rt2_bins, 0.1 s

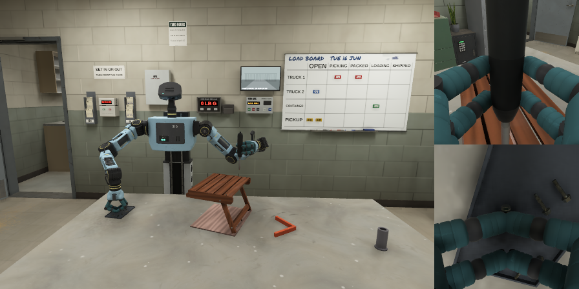R 540 -203 4, 0 0 -100, -26 97 0, 0, tips 19 -5 108, 19 4 108, -19 6 108, -19 -5 108. L 434 469 348, 79 -62 -1, -62 -79 0, 21, tips 19 19 130, 19 -19 130, -19 -19 130, -19 19 130. Base. Camera 1825 425 625, -98 -6 -18, -6 100 0

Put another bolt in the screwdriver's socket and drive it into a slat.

0 128 128 128 128 128 128 255 128 128 128 128 128 128 128 128 128 128 128 128 128 127 128 128 128 128 239 128 128 128 128 128 128 128 128 128 128 128 128 128 128 128
